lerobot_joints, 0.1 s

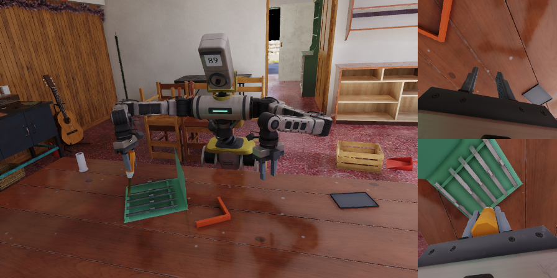R joints 101 60 -92 93 -81 90 121, 481 -305 922, 9 11 -99, 99 5 10, 33. L joints 83 52 -70 101 -92 106 -89, 448 257 910, 0 1 -100, -69 72 1, 40. Torso joints 306. Base. Camera 1347 304 1417, -89 -27 -37, -26 96 -6
{"right_j1.pos": 100.9, "right_j2.pos": 59.8, "right_j3.pos": -91.9, "right_j4.pos": 92.9, "right_j5.pos": -81.3, "right_j6.pos": 89.7, "right_j7.pos": 120.5, "right_grip.pos": 30, "left_j1.pos": 82.9, "left_j2.pos": 52.5, "left_j3.pos": -69.5, "left_j4.pos": 100.9, "left_j5.pos": -91.8, "left_j6.pos": 105.7, "left_j7.pos": -88.9, "left_grip.pos": 36, "t1.pos": 305.5, "forward.pos": 0.0, "left.pos": 0.0, "turn_left.pos": 0.0}

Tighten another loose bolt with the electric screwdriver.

{"right_j1.pos": 99.7, "right_j2.pos": 60.8, "right_j3.pos": -90.2, "right_j4.pos": 84.3, "right_j5.pos": -74.6, "right_j6.pos": 92.9, "right_j7.pos": 111.4, "right_grip.pos": 21, "left_j1.pos": 82.9, "left_j2.pos": 52.5, "left_j3.pos": -69.5, "left_j4.pos": 101.0, "left_j5.pos": -91.8, "left_j6.pos": 105.7, "left_j7.pos": -88.8, "left_grip.pos": 36, "t1.pos": 305.6, "forward.pos": 0.0, "left.pos": 0.0, "turn_left.pos": 0.0}
